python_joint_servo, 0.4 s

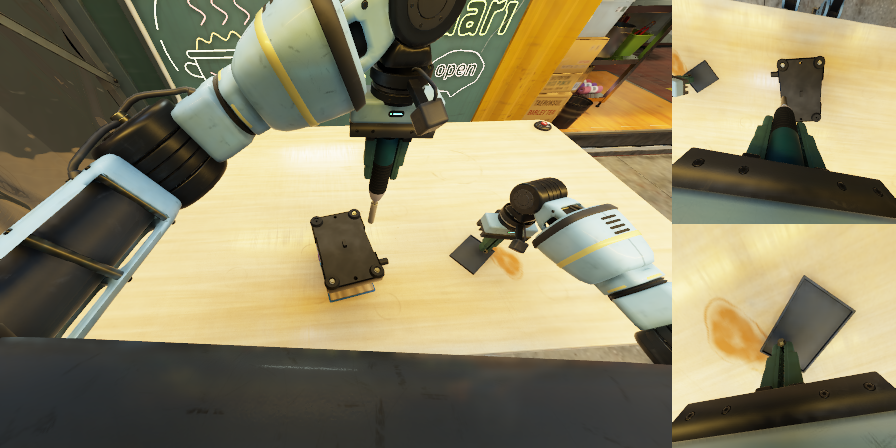R joints 63 47 -40 81 57 -92 23, 525 -415 26, 1 -1 -100, 8 100 -1, 4. L joints 112 -3 -64 78 82 -115 79, 470 -61 336, 0 0 -100, 0 100 0, 31. Torso joints 436. Base. Camera 172 3 579, 60 2 -80, 4 -100 0
right.servo_j([1.094, 0.828, -0.701, 1.408, 1.000, -1.599, 0.399])
right.gripper.move(0.004)
left.servo_j([1.957, -0.053, -1.117, 1.358, 1.437, -2.010, 1.375])
left.gripper.move(0.031)
torso.move(0.436)
base.move(0.000, 0.000, 0.000)

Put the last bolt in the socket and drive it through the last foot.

right.servo_j([1.043, 0.807, -0.548, 1.533, 1.182, -1.674, 0.718])
right.gripper.move(0.000)
left.servo_j([1.959, -0.053, -1.116, 1.358, 1.438, -2.011, 1.376])
left.gripper.move(0.000)
